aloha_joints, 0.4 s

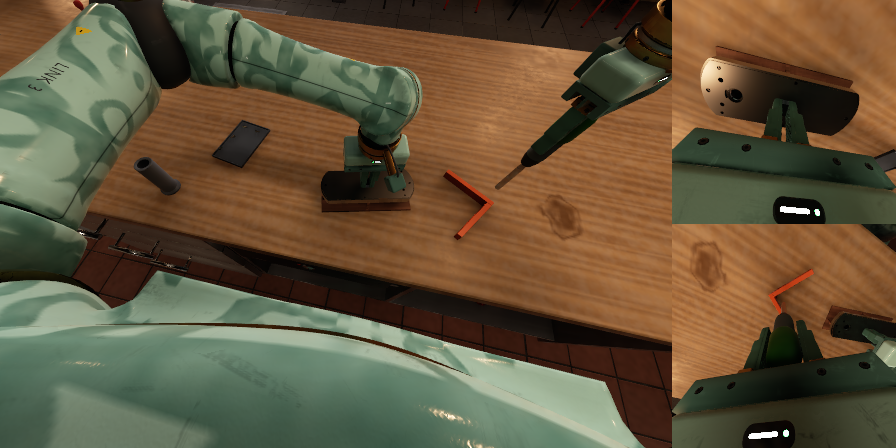R joints 135 49 -117 106 140 -99 42, 499 -253 225, 0 0 -100, -63 78 0, 35. L joints 102 13 -102 99 110 -94 130, 472 11 70, 8 2 -100, -26 97 0, 7. Torso joints 234. Base. Camera 171 14 484, 40 9 -91, 23 -97 0
[1.775, 0.234, -1.788, 1.736, 1.928, -1.639, 2.277, 0.07, 2.352, 0.855, -2.042, 1.851, 2.439, -1.735, 0.739, 0.32, 0.234, 0.000, 0.000, 0.000]

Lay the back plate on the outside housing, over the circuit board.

[1.759, 0.240, -1.772, 1.706, 1.967, -1.633, 2.231, 0.00, 2.354, 0.856, -2.042, 1.852, 2.441, -1.736, 0.740, 0.23, 0.234, 0.000, 0.000, 0.000]
